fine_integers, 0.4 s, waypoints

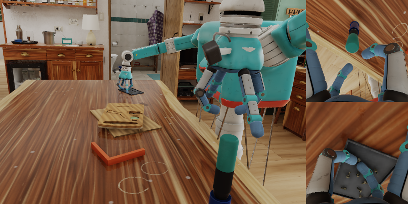R 467 -553 764, 7 1 -100, -98 -16 -7, 5, tips 0 -9 111, 96 0 108, 0 9 111, -96 0 109. L 303 588 1030, 0 0 -100, 100 -1 0, 26, tips 0 20 111, 96 0 109, 0 -20 111, -92 0 112. Base. Camera 477 953 1166, -12 -95 -30, -99 12 5
46695,-55263,76392,-23487,19962,-725,504,0,-929,11115,9617,0,10847,0,916,11141,-9568,0,10898,30258,58806,102998,22265,22123,-15,2626,0,1991,11100,9612,0,10870,0,-1975,11146,-9235,0,11191,0,0,0

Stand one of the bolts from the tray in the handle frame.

46706,-55216,75961,-23477,19965,-748,501,0,-943,11137,9580,0,10889,0,931,11161,-9597,0,10872,30256,58733,103032,22263,22121,-11,2623,0,1986,11100,9611,0,10885,0,-1986,11140,-9599,0,10837,16,0,5
